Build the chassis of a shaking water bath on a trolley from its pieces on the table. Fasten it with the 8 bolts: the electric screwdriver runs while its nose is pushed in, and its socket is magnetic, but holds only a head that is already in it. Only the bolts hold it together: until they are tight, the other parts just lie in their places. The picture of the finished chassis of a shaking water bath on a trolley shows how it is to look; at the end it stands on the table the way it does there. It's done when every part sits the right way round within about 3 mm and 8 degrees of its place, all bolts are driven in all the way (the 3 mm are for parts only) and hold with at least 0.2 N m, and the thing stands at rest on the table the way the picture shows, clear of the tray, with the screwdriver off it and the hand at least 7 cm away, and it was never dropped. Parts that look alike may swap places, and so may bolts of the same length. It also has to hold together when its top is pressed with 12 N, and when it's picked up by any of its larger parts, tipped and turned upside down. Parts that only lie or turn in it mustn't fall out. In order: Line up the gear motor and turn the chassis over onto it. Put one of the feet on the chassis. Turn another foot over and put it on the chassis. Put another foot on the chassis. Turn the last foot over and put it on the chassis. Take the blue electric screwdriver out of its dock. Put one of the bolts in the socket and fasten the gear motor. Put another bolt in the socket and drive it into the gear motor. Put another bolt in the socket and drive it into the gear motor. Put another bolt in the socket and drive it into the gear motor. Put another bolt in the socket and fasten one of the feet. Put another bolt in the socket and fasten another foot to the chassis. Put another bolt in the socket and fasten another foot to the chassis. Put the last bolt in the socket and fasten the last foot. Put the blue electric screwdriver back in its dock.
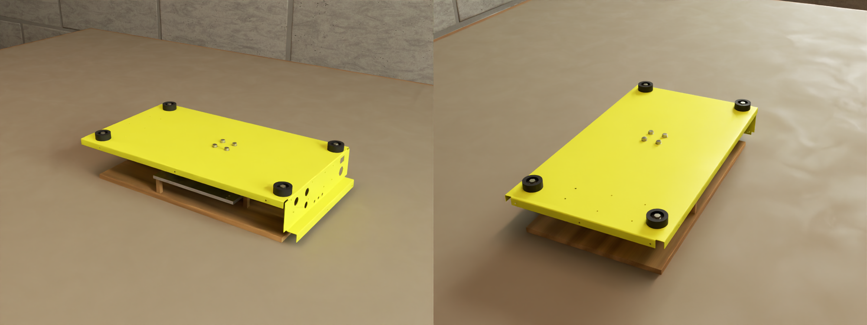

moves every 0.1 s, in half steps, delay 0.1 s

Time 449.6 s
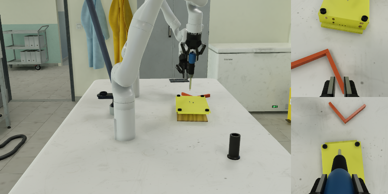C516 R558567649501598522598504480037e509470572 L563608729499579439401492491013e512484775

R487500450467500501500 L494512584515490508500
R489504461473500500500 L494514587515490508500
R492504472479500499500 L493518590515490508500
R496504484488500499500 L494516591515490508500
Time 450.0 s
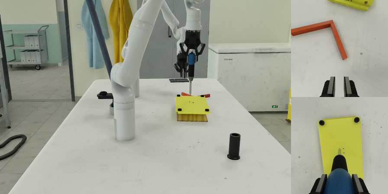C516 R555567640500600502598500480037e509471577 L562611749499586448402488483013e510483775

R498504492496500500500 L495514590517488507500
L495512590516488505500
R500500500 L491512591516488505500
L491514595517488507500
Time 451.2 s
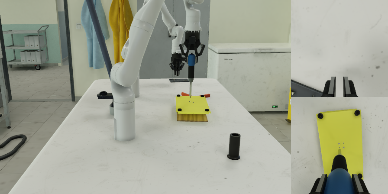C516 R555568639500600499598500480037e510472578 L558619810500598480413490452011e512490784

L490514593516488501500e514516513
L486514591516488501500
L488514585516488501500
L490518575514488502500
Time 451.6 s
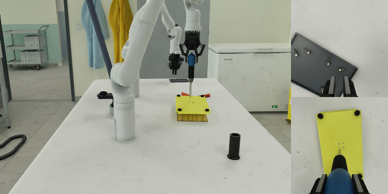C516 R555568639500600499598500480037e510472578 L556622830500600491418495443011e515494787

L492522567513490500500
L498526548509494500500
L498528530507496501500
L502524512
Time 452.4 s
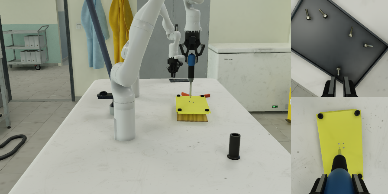C516 R555568639500600499598500480037e510472578 L555631841500600499421499438011e518500792

hold
hold
hold
hold
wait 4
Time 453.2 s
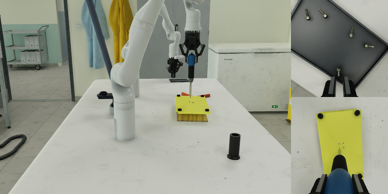C516 R555568639500600499598500480037e510472578 L555631841500600499421499439011e518500792

hold
hold
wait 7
R500508500
R500522500
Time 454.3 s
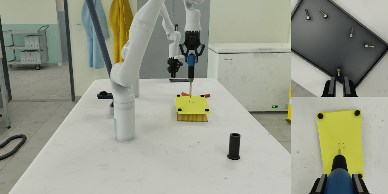C516 R555569639500600499598500480037e510472578 L555631841500600499421499439011e518500792

R500526500
R498520501
R498510501
R498506501
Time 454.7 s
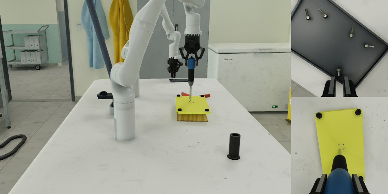C516 R555574639499600499598500480037e511472579 L555631841500600499421499439011e518500792

R500502500
hold
hold
R500500500
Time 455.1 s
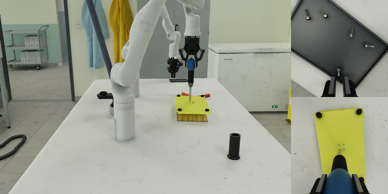C516 R555575639500600499598500480037e511472579 L555631841500600499421499439011e518500792

hold
R500502500
R500502500
R499502498
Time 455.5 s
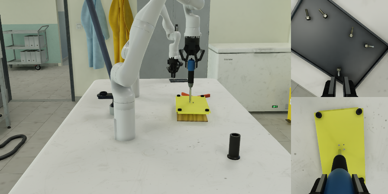C516 R555576639500600499598500480037e512472579 L555631841500600499421499439011e518500792

R500500500
R500498500
hold
hold
hold
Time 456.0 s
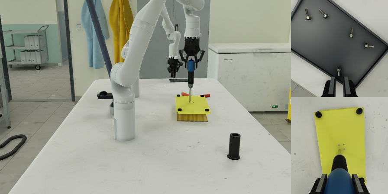C516 R555576639500600499598500480037e512472579 L555631841500600499421499439011e518500792

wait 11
R500500500
R500504500
R500510500
R500512500
R500512500
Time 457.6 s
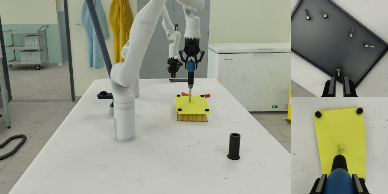C516 R555577639499600499598500480037e512473579 L555631841500600499421499439011e518500792

R499512498
R499510498
hold
R499510498
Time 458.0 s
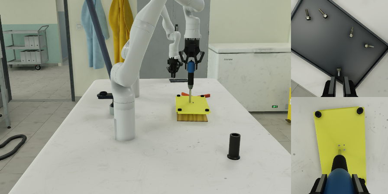C516 R555578639499600499598500480037e512473579 L555631841500600499421499439011e518500792

hold
R496512497
hold
hold
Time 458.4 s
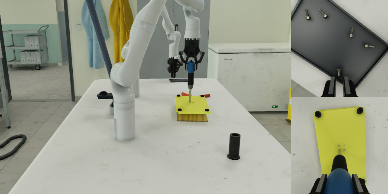C516 R555578639500600499598500480037e512472579 L555631841500600499421499439011e518500792

R499510498500500500500
hold
hold
R499510498
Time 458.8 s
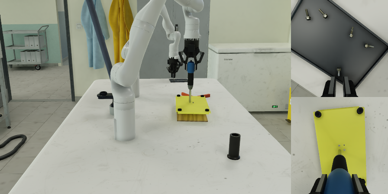C516 R555578639500600499598500480037e512472579 L555631841500600499421499439011e518500792

hold
hold
hold
R499510498
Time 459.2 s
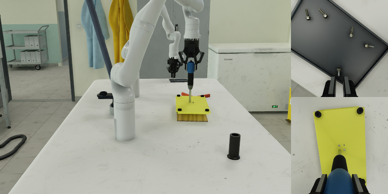C516 R555578639500600499598500480037e512472579 L555631841500600499421499439011e518500792

hold
R499512498
hold
hold
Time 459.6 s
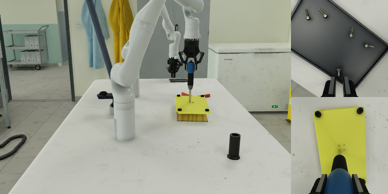C516 R555578639500600499598500480037e512472579 L555631841500600499421499439011e518500792

hold
hold
R499512498
hold
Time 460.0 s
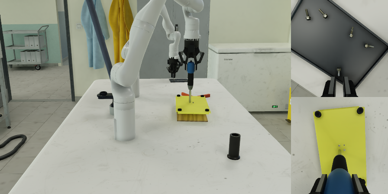C516 R555578639500600499598500480037e512472579 L555631841500600499421499439011e518500792

hold
hold
hold
hold
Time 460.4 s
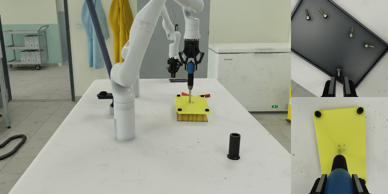C516 R555579639500600499598500480037e512472579 L555631841500600499421499439011e518500792

hold
R499512498
hold
hold
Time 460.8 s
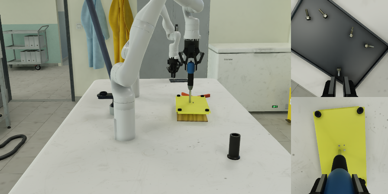C516 R555579639500600499598500480037e512472579 L555631841500600499421499439011e518500792

hold
hold
hold
hold
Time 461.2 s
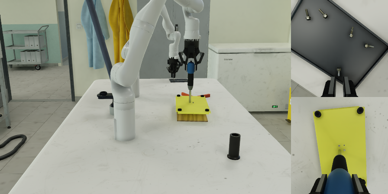C516 R555579639500600499598500480037e512472579 L555631841500600499421499439011e518500792

hold
hold
hold
hold
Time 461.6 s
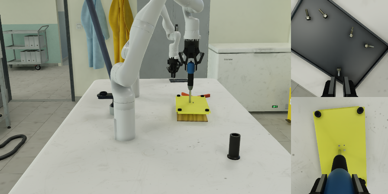C516 R555579639500600499598500480037e512472579 L555631841500600499421499439011e518500792

hold
hold
R499512498
hold
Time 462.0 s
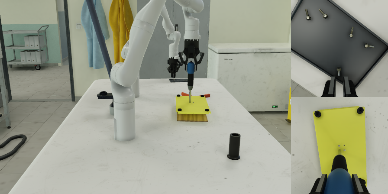C516 R555579639500600499598500480037e512473579 L555631841500600499421499439011e518500792

hold
R499510498
hold
hold
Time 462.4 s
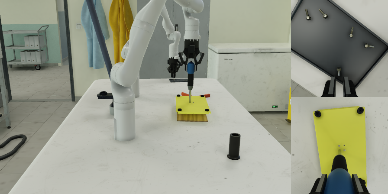C516 R555579639500600499598500481037e512473579 L555631841500600499421499439011e518500792

R499512498
hold
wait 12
L504500498
L506502495
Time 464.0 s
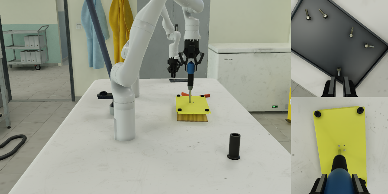C516 R555579639500600499598500480037e512473579 L555631841500600499421499438011e518500792

R499512498 L510504488500502500500
L510506484
L510506485500504500500
L509508491
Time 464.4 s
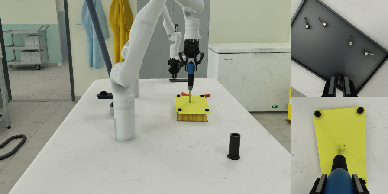C516 R555579639500600499598500480037e512473579 L558632838500600499420499440011e519500791

L506510495
L504512495
L502508499
L500506500
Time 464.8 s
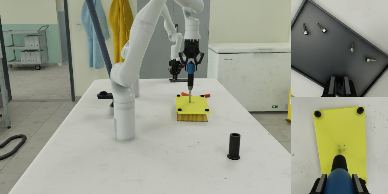C516 R555579639500600499598500480037e512473579 L559634837500600499420499440011e520501791

hold
hold
L498500501500500500495
L498500501500500500495
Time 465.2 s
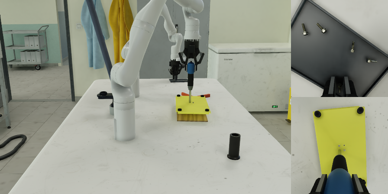C516 R555579639500600499598500480037e512473579 L559634837500600499420499440011e520502791

L500500500500500500495
L500500500500500500504
hold
hold
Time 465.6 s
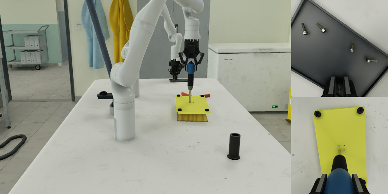C516 R555579639500600499598500480037e512473579 L558634837500600499420499440007e520501791

hold
L499500498
L500498496
L497498490
L497498486
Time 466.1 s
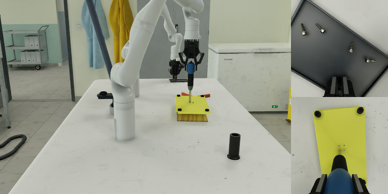C516 R555579639500600499598500480037e512473579 L558634837500600499420499440007e520501791

L495500487
L496500488
L496502493
L498504496
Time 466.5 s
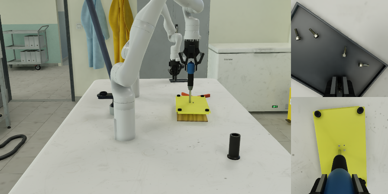C516 R555579639500600499598500480037e512473579 L557634834500600499420500440007e520499790

hold
L499502498500500500515
L499502498500500500504
hold
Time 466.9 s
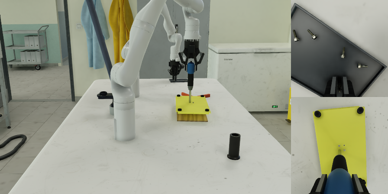C516 R555579639500600499598500480037e512473579 L557634834501600499420500440021e520499790

hold
hold
hold
hold
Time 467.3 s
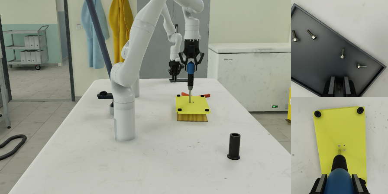C516 R555579639500600499598500480037e512473579 L557634834500600499420500440011e520499790

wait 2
L500498500
L500492500500500500503
L499484503
L497480506
L490482512500500500494
L488486515
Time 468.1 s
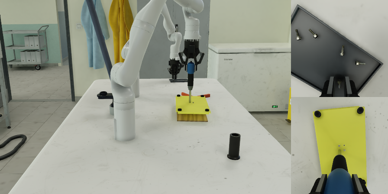C516 R555579639500600499598500480037e512473579 L556631834500600499420500440014e518498789

L490492515
L494500510
L497506506
L497508504
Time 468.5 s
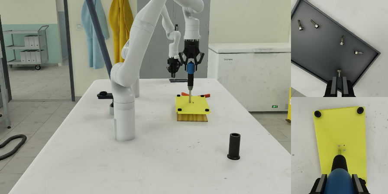C516 R555579639500600499598500480037e512473579 L555630837500600499420500440006e517498790

hold
hold
hold
hold
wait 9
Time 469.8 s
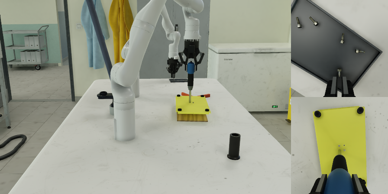C516 R555579639500600499598500480037e512473579 L554631837500600499420500440006e517498791

hold
hold
hold
hold
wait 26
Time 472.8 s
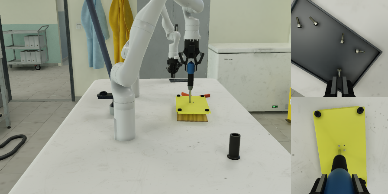C516 R555579639500600499598500480037e512473579 L554631837500600499420500440006e517498791

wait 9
L500502500
L500504500
L500508500
L500512500
L500512500
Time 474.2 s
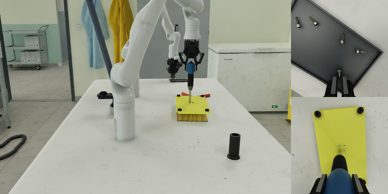C516 R555579639500600499598500480037e512473579 L554632837500600499420500440006e517499791

L499510498
L501506497
L504502495
L505500497
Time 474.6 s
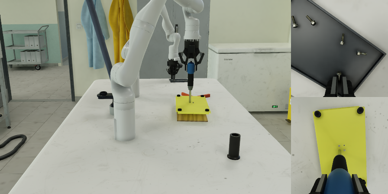C516 R555579639500600499598500480037e512473579 L554634837500600499420499440006e518500791

L503502496
L501504497
L502506499
hold
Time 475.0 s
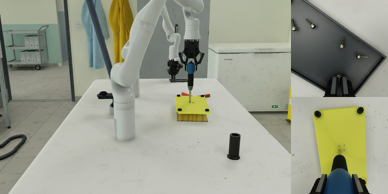C516 R555579639500600499598500480037e512473579 L555634836500600499420500440006e518500791

R499510498
L500502500500500500495
hold
hold
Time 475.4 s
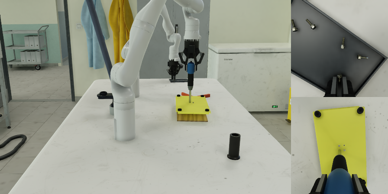C516 R555579639500600499598500480037e512473579 L555634836500600499420499441002e518500791

hold
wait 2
L500498500
L500486496
L501472488497502499500
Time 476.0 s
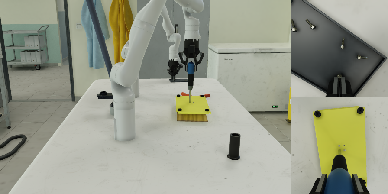C516 R555579639500600499598500480037e512473579 L555634836500600498420499440002e518499791

L503468467493506499500
L504478444489508501500
L507484422488510499500
L507488410487512500500
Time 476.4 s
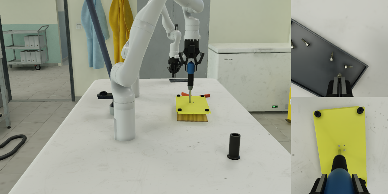C516 R555579639500600499598500480037e512473579 L556628825500600492416496445002e516494787

L506490411486512498500
L507492415484510499500
L507488418486510498500
L507486410484512499500
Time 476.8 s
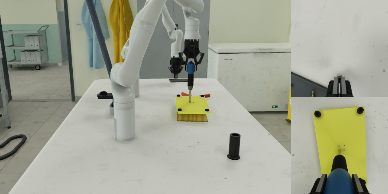C516 R555579639500600499598500480037e512473579 L557626806500598482412491453002e514491784

L508482408485512497500
L510482407485512497500
L509486409485512497500
L507490410483512498500e503494489
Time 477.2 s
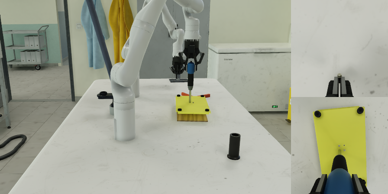C516 R555579639500600499598500480037e512473579 L559622786500596471408489463002e513487780

L503492410483512498500
L504488412484512495500
L507486415484512495500
L509486414484510495500
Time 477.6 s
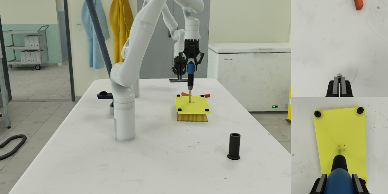C516 R555579639500600499598500480037e512473579 L560620766499592460405487473002e513486778

L507488410484510495500
L508490408484512495500
L508488408484512495500
L506486409486510494500
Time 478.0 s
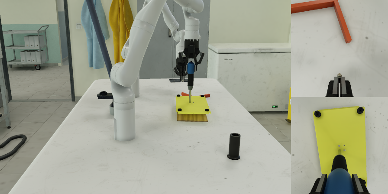C516 R555579639500600499598500480037e512473579 L562617746498587450402488482002e514486777

L506484413486510494500
L507486418486510494500
L508490417485508492500
L506490413485508492500
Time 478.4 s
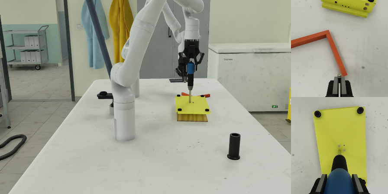C516 R555579639500600499598500480037e512473579 L563615727498581441401491491002e515487777

L507486410485510492500
L506484409483510493500e520512503
L508486412485508492500
L508486417485508492500
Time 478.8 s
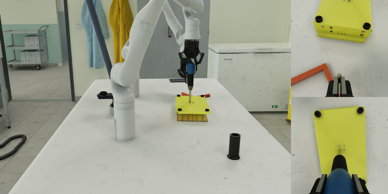C516 R555579639500600499598500480037e512473579 L565611708498574433400496499002e520489777

L507490435487506493500
L504494460493504495500
R499512498 L501498481
L501500493497500499500
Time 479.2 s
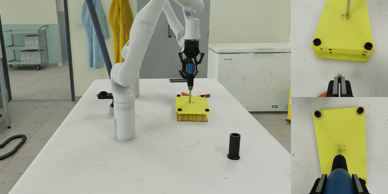C516 R555579639500600499598500480037e512473579 L565610697498570429400499503002e523492778

hold
L501500502
hold
hold
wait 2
